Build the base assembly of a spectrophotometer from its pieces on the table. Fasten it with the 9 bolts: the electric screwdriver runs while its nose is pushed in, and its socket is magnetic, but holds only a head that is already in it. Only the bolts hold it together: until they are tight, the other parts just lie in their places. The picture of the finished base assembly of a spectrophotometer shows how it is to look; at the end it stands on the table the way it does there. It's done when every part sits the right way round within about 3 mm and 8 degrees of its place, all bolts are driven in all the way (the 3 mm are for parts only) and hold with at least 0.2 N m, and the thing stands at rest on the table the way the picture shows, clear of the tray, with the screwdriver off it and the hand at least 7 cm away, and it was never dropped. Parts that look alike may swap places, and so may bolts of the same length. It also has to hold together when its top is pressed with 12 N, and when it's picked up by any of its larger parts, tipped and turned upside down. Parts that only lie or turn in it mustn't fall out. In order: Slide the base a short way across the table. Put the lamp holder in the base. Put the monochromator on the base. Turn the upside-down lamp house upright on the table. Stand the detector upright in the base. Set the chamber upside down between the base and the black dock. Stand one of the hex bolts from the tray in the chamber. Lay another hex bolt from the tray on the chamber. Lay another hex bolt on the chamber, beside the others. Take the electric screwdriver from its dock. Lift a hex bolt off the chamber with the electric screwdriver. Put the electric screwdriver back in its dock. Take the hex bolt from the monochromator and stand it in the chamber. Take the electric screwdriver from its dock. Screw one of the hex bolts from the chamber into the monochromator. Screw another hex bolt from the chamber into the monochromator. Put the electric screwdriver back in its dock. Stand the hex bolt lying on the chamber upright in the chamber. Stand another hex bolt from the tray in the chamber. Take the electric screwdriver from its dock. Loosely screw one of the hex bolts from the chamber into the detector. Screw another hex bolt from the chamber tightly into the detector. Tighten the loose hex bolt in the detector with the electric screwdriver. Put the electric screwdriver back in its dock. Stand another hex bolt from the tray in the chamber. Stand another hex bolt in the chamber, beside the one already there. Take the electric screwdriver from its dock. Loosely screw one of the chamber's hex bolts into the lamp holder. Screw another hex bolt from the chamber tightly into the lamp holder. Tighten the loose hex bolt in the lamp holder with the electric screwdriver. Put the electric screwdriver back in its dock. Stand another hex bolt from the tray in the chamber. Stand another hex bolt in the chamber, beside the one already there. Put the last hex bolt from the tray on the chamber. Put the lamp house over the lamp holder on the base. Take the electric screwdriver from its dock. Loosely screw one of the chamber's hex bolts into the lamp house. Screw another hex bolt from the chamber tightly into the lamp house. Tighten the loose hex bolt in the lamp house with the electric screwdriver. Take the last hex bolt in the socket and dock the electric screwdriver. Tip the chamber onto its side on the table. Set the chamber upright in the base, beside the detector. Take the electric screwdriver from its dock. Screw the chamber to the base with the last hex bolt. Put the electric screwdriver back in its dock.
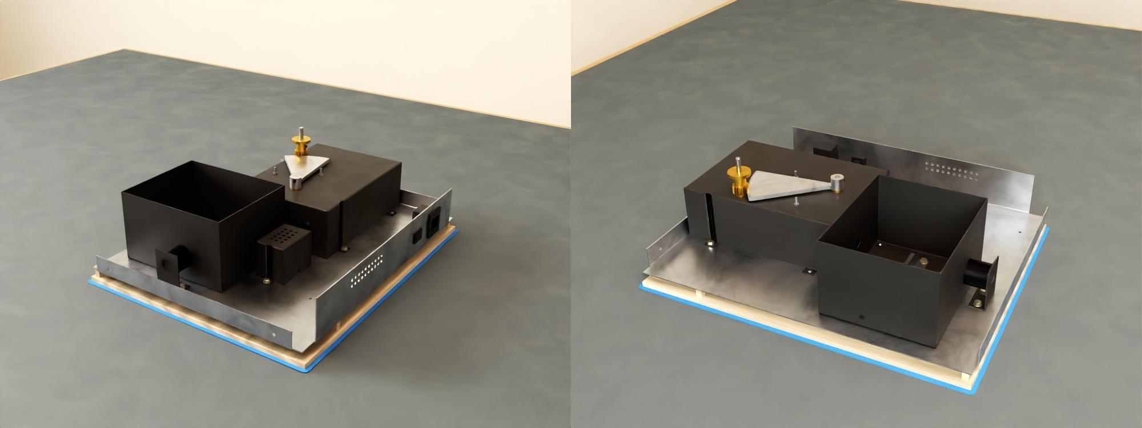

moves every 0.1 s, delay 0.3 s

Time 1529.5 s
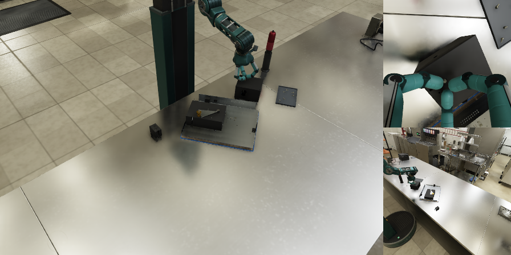C544 R566711557523597492517488402011t500484636i510506634m488507635e521638599

R500501500m499500500
hold
hold
hold
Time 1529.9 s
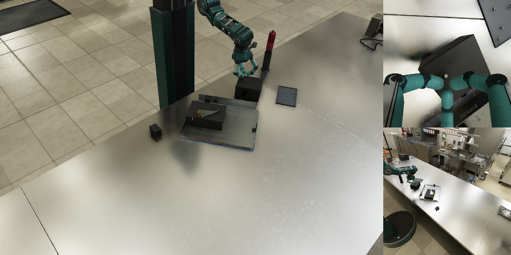C544 R565709558523597492518488402013t500485636i513507636m487507636e520639599

hold
hold
hold
hold
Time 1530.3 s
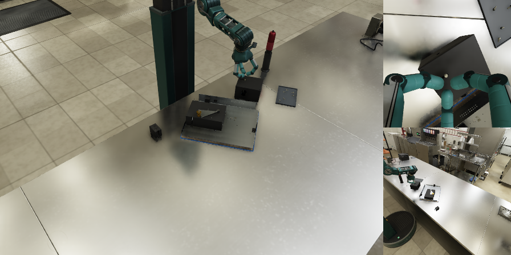C544 R565709558523597492518488402013t500485636i513507636m487508636e520639599

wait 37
R502499500499497500500
R506499500497492499500
R511499500494485498500
R515498500492477497500
